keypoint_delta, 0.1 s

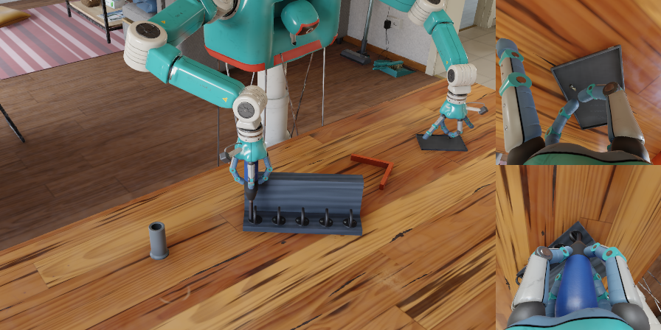R 7 795 1170, 1 100 0, -3 0 100, 28, tips 0 -20 123, 20 0 122, 0 21 123, -22 0 122. L 665 920 1622, 0 100 1, 39 1 -92, 5, tips 0 9 111, 95 0 110, 0 -9 111, -96 0 109. Base. Camera 1702, 0 54 84, 100 0 0

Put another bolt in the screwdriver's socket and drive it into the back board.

R499504500500501516501501487t501532478i459498466m502458466r540498468 L500500499502500497498500505t500500500i502500499m500500500r500500500 B500500500
